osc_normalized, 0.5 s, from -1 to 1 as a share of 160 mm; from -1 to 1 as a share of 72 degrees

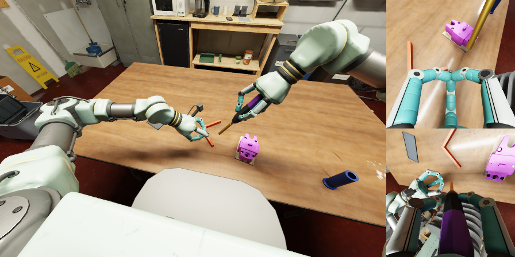R 448 -79 258, -11 48 -87, -63 -71 -31, 25, tips 0 -18 145, 20 13 146, -17 11 145. L 437 36 114, 22 -71 -67, -57 -65 50, 0, tips 0 9 131, 7 -4 131, -7 -3 131. Base. Camera 100 17 568, 61 14 -78, 22 -98 0

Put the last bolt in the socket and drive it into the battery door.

[0.001, 0.020, -0.034, 0.000, 0.000, 0.000, 0.85, 0.000, 0.000, 0.000, 0.000, 0.000, 0.000, 0.000, 0.000, 0.000, -0.007, -0.211, -0.059, -0.004, -0.119, -0.087, 1.00, 0.000, 0.000, 0.000, 0.000, 0.000, 0.000, 0.000, 0.000, 0.000, 0.000, 0.000, 0.000]
